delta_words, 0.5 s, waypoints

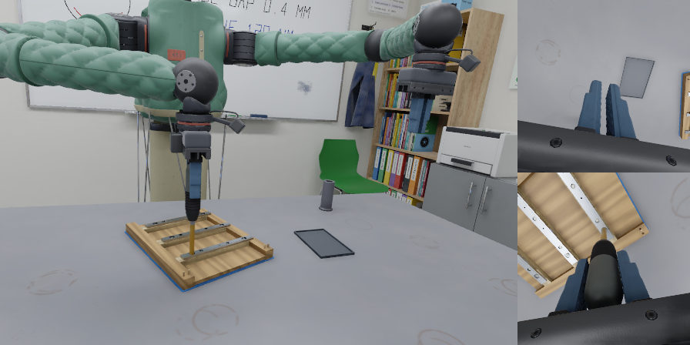R -119 190 618, 1 100 1, 33 1 -95, 31. L 355 40 708, -1 100 0, -97 -1 -26, 8. Camera 362, 2 23 97, 100 -7 0

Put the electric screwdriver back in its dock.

R down 5 tipaway 0 close 31 L right 0 tipaway 0 open 1
